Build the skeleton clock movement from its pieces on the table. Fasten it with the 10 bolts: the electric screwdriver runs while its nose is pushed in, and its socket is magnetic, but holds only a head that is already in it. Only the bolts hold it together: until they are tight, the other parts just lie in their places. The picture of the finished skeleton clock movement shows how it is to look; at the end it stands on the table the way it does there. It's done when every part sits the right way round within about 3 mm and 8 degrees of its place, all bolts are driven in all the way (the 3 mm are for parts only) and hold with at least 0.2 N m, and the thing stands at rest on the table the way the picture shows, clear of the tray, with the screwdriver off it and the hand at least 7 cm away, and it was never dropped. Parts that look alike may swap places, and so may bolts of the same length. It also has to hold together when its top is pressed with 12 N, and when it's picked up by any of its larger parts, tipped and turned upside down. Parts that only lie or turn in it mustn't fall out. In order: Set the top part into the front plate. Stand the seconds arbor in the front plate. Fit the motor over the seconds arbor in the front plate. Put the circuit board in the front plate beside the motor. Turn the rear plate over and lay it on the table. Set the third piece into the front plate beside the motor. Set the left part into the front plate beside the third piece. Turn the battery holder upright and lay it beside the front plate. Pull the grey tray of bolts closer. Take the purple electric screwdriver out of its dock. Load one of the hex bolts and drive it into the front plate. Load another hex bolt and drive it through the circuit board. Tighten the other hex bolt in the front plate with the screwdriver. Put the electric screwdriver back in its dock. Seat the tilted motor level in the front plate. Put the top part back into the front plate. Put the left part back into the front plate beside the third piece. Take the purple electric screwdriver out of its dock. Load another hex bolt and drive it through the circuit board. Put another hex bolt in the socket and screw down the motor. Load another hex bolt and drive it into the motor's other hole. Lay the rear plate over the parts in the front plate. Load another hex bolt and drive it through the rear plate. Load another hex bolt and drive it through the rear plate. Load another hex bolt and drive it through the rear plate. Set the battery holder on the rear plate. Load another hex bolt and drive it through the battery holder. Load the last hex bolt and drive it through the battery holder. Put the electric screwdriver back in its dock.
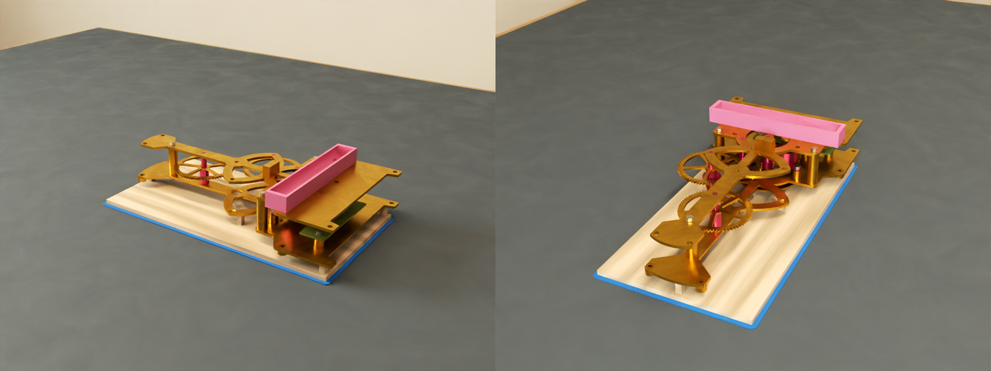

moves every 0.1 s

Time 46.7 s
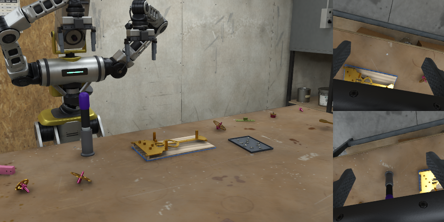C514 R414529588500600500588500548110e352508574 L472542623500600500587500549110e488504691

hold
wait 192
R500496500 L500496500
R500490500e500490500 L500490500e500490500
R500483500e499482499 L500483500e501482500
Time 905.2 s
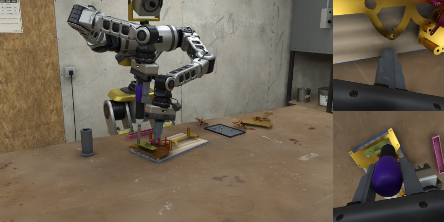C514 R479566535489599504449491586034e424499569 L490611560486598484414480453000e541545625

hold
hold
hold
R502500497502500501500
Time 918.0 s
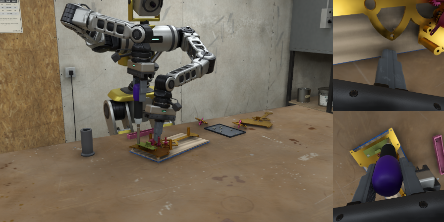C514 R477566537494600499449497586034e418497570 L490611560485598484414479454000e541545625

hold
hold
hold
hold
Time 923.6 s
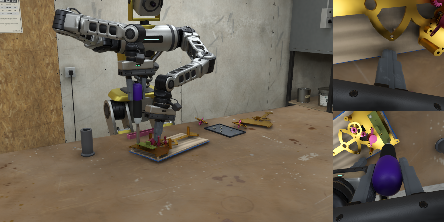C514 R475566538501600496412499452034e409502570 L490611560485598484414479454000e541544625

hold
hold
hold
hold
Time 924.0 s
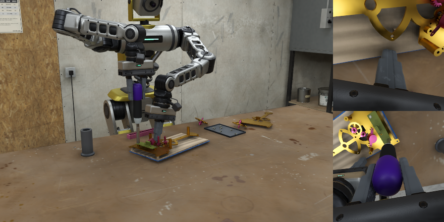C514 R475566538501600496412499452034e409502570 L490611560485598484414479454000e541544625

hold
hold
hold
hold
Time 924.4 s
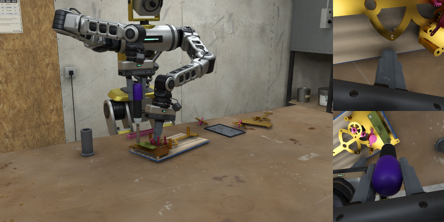C514 R475566538501600496412499452034e409502570 L490611560485598484414479454000e541544625

hold
hold
hold
hold
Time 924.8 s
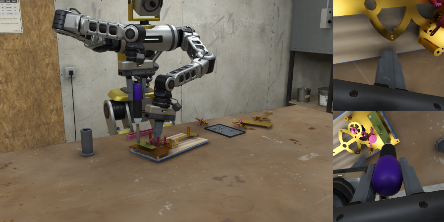C514 R475566538501600496412499452034e409502570 L490611560485598484414479454000e541544625

hold
hold
hold
hold
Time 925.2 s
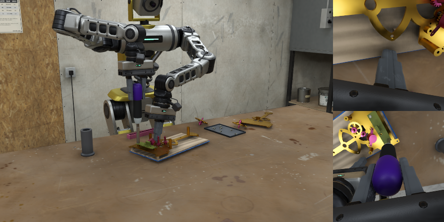C514 R475566538501600496412499452034e409502570 L490611560485598484414479454000e541544625

hold
hold
hold
hold
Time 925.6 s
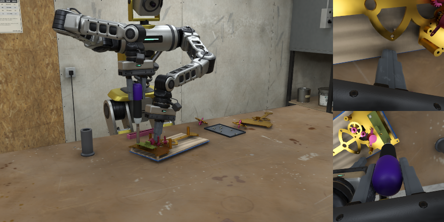C514 R475566538501600496412499452034e409502570 L490611560485598484414479454000e541544625

hold
hold
hold
hold
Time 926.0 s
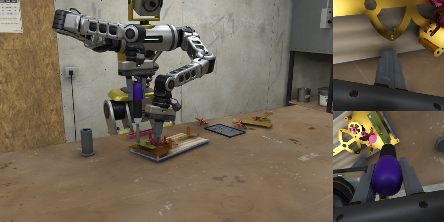C514 R475566538501600496412499452034e409502570 L490611560485598484414479454000e541544625

hold
hold
hold
hold
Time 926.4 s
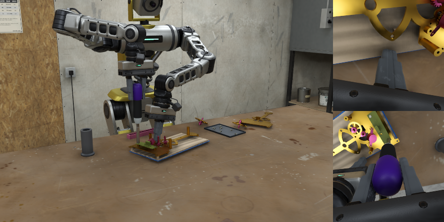C514 R475566538501600496412499452034e409502570 L490611560485598484414479454000e541544625

hold
hold
hold
hold
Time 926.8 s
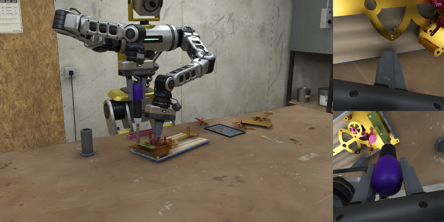C514 R475566538501600496412499452034e409502570 L490611560485598484414479454000e541544625

hold
hold
hold
hold
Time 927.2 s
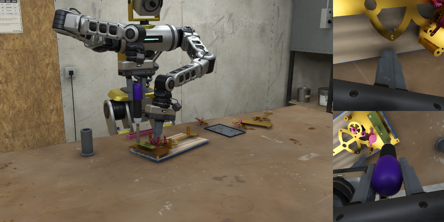C514 R475566538501600496412499452034e409502570 L490611560485598484414479454000e541544625

hold
hold
hold
hold
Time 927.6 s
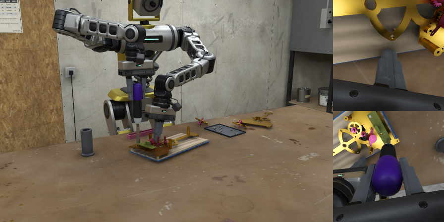C514 R475566538501600496412499452034e409502570 L490611560485598484414479454000e541544625

hold
hold
hold
hold
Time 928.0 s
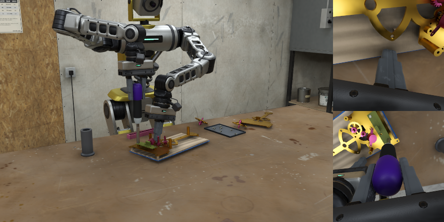C514 R475566538501600496412499452034e409502570 L490611560485598484414479454000e541544625

hold
hold
hold
hold
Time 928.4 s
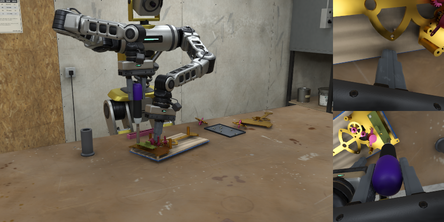C514 R475566538501600496412499452034e409502570 L490611560485598484414479454000e541544625

hold
hold
hold
hold
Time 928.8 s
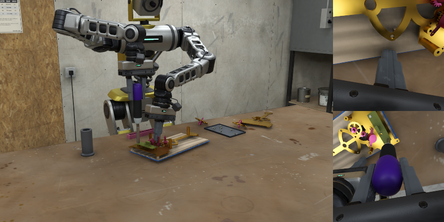C514 R475566538501600496412499452034e409502570 L490611560485598484414479454000e541544625

hold
R501498498
R503499497501500501500
R504500496502500502500
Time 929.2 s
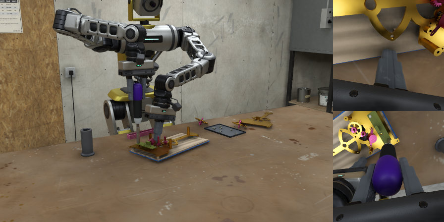C514 R475566538500600497412499452033e411502570 L490611560485598484414479454000e541544625

R503500497502500502500
R502500498
R501500499501500501500
R501501499
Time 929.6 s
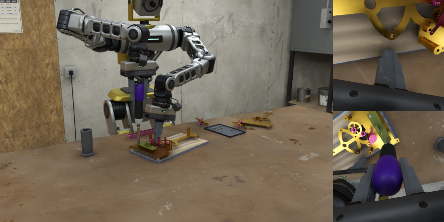C514 R476566537498600500412498452034e414502569 L490611560485598484414479454000e541544625

hold
hold
hold
hold
